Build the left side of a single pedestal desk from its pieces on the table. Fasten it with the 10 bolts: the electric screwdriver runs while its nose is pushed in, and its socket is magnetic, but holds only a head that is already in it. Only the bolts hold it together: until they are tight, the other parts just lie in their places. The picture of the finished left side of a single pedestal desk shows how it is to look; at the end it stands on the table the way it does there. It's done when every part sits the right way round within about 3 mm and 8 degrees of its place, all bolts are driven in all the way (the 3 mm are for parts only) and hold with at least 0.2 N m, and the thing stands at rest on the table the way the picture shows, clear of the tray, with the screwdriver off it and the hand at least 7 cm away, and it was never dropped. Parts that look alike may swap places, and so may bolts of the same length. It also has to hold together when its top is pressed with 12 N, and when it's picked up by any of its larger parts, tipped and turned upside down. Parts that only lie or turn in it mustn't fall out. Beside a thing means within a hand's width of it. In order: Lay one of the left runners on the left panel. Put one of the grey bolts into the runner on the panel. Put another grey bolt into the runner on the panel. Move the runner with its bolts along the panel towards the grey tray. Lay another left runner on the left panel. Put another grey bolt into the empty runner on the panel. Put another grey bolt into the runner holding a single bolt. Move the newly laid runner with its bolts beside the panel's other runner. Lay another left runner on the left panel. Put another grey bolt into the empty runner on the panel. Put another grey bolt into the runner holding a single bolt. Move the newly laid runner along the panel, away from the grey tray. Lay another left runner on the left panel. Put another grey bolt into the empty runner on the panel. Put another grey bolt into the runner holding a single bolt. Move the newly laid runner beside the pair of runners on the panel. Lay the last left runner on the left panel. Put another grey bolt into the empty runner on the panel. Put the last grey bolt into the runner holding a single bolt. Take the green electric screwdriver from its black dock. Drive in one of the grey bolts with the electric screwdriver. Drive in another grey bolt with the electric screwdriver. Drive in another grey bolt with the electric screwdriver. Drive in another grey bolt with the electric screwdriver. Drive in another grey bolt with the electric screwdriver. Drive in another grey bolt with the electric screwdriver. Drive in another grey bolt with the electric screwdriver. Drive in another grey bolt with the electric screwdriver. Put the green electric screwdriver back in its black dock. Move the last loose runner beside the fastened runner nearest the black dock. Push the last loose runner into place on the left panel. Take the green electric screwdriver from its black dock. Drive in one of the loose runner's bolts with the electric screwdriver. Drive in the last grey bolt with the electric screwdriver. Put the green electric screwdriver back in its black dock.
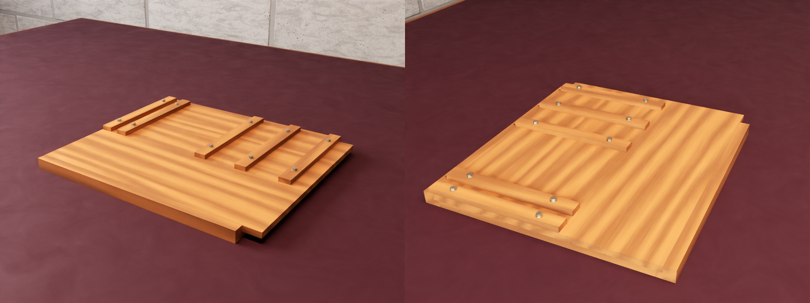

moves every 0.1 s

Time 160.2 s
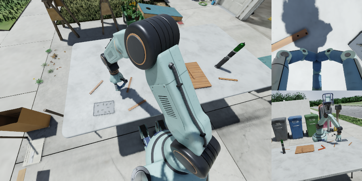C562 R464653332511597476409500458000t500492632i506503632m493505632e505538298 E486562

R452503482495491505500
R452502482496491506500
R453502482496492506500
R455503483496492505500
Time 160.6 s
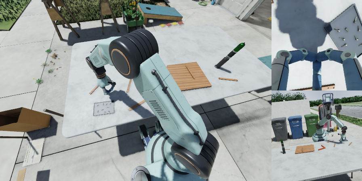C562 R443654324507595471416490446000t500492632i506503632m493505632e495546297 E486562

R458506485496493505500
R473513491497496504500
R490519497499498502500m502499499
R498517501
